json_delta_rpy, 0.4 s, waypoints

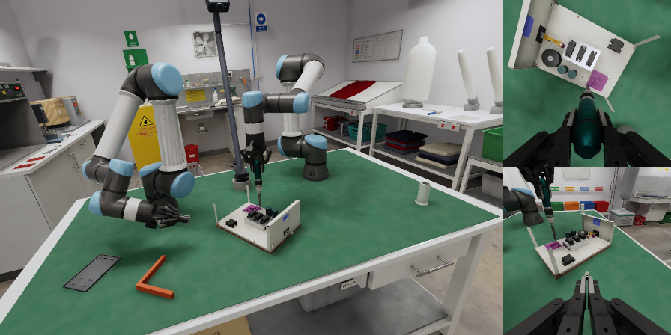R 384 -313 880, 16 91 -38, 98 -17 0, 2. L 289 11 982, 0 -1 -100, -54 -84 0, 30. Camera 1167 -251 1360, -89 24 -38, 29 95 -8

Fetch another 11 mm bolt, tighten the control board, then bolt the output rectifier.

{"right": {"position": {"x": -0.1, "y": -0.1, "z": 0.0}, "grip": 0.00}, "left": {"position": {"x": 0.7, "y": 0.5, "z": -1.9}, "grip": 0.23}}
